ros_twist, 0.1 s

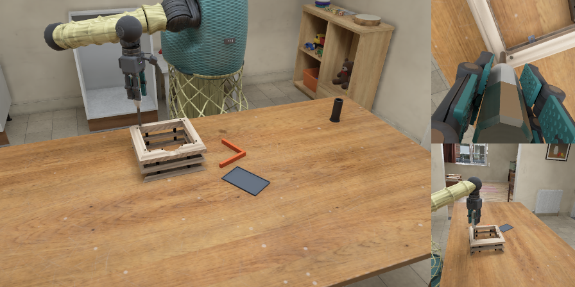R 492 -551 252, 0 1 -100, 71 -70 -1, 31. Base. Camera 1705 -862 816, -74 39 -54, 46 89 1

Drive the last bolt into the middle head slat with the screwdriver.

twist: {linear: {x: -0.001, y: -0.002, z: -0.005}, angular: {x: 0.00, y: 0.00, z: 0.00}}
gripper: {position: 0.000}
cmd_vel: {linear: {x: 0.000, y: 0.000}, angular: {z: 0.00}}
